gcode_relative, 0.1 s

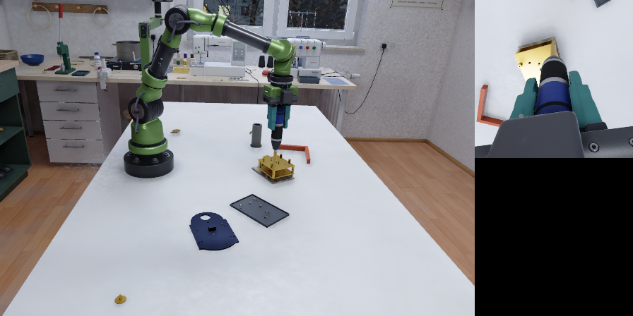R 421 -104 205, 1 -2 -100, -93 -38 0, 35. Camera 222 -1189 571, 7 91 -41, 100 -5 4

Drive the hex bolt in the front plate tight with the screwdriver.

G91 G1 X-0.4 Y-0.3 Z-0.5 A0.0 B0.0 C0.0 S0.3
